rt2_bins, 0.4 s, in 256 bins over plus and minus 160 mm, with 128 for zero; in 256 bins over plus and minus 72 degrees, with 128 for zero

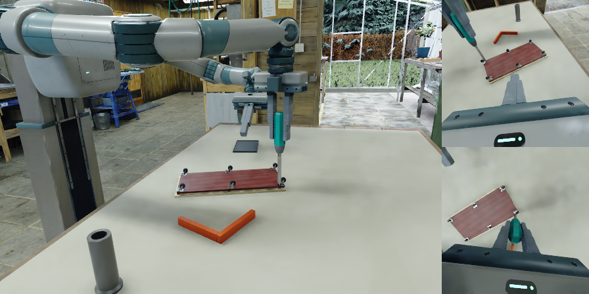R 754 -81 924, 0 0 -100, 96 -28 0, 28. L 600 110 875, 0 -79 -62, -100 0 0, 0. Base. Camera 882 -897 1156, -33 89 -30, 94 33 -5

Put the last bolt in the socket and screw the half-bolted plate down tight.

0 127 127 125 128 128 128 255 128 128 128 128 128 128 255 128 128 128
